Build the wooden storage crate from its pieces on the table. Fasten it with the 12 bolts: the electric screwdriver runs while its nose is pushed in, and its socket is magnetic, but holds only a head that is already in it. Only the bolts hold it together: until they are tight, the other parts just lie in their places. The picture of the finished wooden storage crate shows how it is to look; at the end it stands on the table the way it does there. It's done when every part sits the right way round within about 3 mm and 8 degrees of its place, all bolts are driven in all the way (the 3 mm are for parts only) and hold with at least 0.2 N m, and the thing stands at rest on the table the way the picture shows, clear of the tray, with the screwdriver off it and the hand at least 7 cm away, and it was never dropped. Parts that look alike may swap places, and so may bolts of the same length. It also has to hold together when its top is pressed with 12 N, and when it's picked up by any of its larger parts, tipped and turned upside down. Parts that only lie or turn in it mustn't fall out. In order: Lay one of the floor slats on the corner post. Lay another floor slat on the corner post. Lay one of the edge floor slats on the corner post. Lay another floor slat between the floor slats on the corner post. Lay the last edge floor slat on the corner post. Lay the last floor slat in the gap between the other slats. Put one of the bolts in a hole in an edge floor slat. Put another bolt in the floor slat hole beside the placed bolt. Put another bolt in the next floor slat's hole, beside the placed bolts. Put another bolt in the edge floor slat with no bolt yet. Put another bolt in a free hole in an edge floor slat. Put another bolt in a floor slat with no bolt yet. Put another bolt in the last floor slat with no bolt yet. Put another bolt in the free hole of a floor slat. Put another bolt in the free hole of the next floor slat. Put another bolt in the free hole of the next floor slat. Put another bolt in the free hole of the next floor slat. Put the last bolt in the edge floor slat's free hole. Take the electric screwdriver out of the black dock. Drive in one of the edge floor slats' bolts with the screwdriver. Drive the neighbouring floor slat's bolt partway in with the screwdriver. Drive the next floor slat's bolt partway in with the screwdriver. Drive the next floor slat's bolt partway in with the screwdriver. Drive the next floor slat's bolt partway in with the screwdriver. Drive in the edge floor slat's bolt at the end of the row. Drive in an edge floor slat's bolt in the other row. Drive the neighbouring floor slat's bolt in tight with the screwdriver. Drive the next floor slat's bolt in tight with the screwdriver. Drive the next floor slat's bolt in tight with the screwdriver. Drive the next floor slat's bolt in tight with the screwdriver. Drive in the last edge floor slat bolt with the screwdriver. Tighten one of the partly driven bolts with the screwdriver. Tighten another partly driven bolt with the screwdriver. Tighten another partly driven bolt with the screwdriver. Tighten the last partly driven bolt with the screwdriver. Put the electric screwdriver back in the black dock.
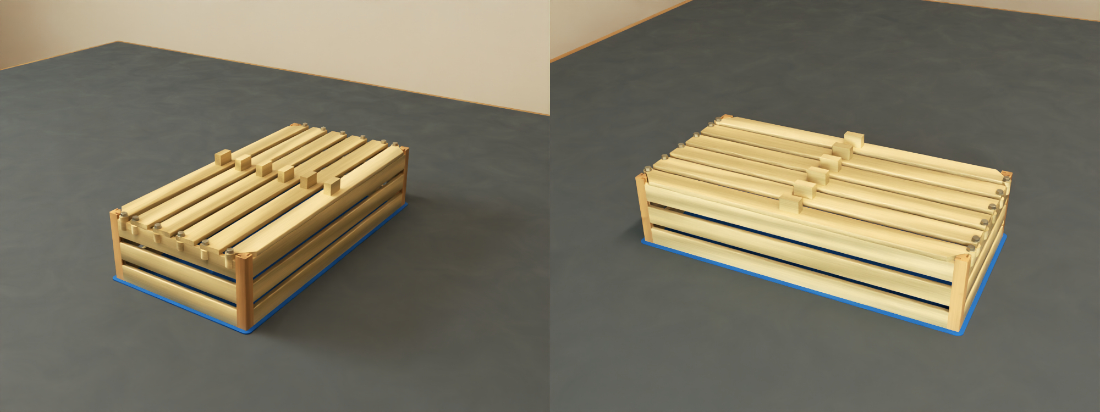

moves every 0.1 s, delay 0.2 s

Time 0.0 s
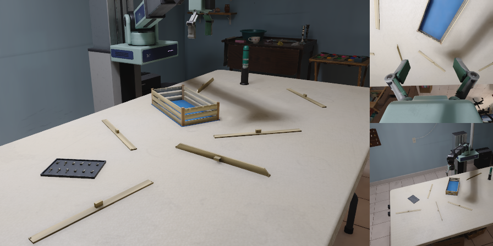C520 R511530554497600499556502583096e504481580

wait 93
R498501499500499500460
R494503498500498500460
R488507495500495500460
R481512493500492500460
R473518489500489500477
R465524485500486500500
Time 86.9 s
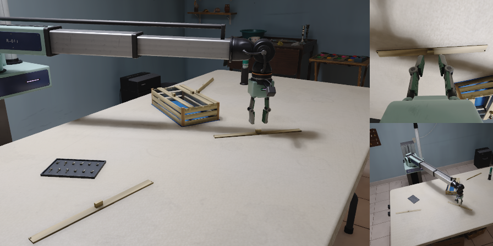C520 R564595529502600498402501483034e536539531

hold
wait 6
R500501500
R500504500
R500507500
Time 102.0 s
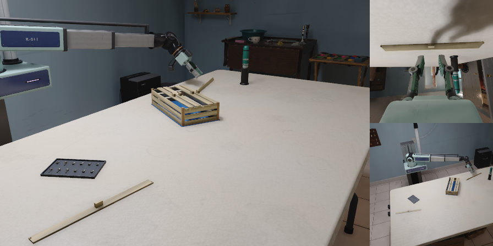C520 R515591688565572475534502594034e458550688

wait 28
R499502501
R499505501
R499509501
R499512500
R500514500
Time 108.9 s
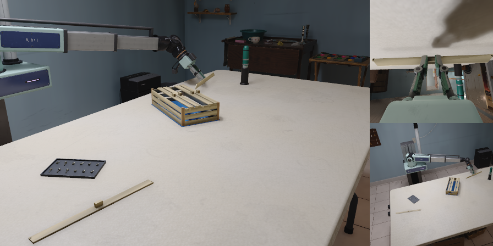C520 R518593685560575472540501592017e465548688

R492477474507520512500
R490481472507520511500
R490484470508520511500
R490487468509520510500
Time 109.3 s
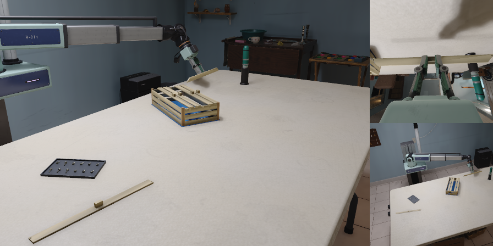C520 R515584679543584467559501581017e471536684

R490488467510520510500
R489490466510520509500
R490492466510520508500
R490492466511520508500
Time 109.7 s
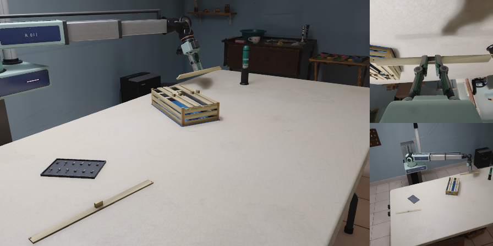C520 R511579668525592469576501565017e477529673

R490493466511520507500
R490495465512520507500
R489495464512520506500
R489494464512520505500
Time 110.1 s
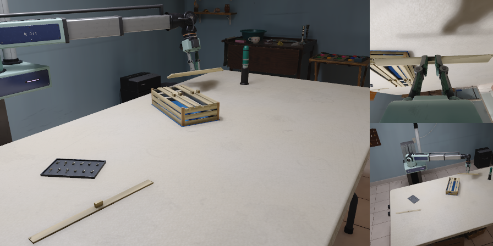C520 R507577657510597477589502545017e481524658

R488493463513520504500
R488494463513520503500
R487495463513520503500
R487496464513519502500
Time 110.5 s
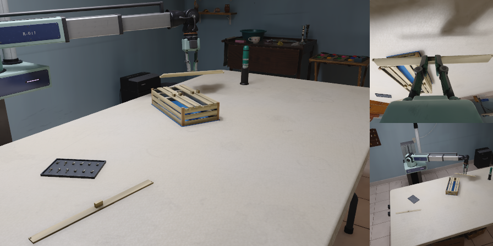C520 R503575645500600490597502523017e481521640

R487497464513519501500
R487497464513520500500
R487497464513520499500
R487496464513520499500
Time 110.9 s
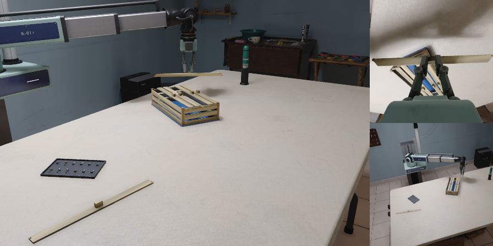C520 R498574633498600506600502500017e477520621

R487496464513520498500
R487496465513520497500
R487496465513520496500
R487496465513520495500
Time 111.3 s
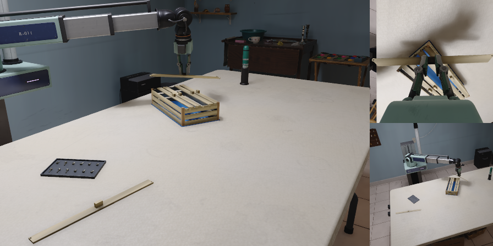C520 R494573621503598522597502477017e468520603

R486497465512520494500
R485498465512520494500
R484499466511520493500
R485500465511520492500
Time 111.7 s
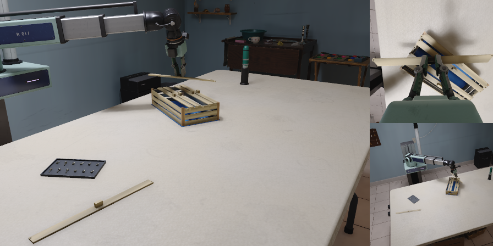C520 R489572610516593534589502454017e456522587

R485501465511520491500
R486502465510520491500
R486503466509519491500
R486504467508519491500
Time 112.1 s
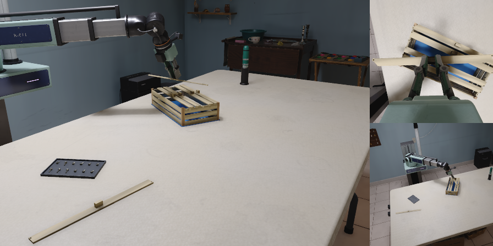C520 R484572599533585540576501435017e441525574

R487506469507518491500
R488508473507516491500
R490511478505514492500
R492513483504513493500
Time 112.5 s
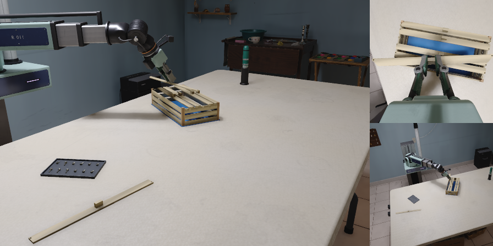C520 R479574588550577539560501420017e427531566

R495515489503511494500
R496515493502508495500
R497515497502505497500
R498512499
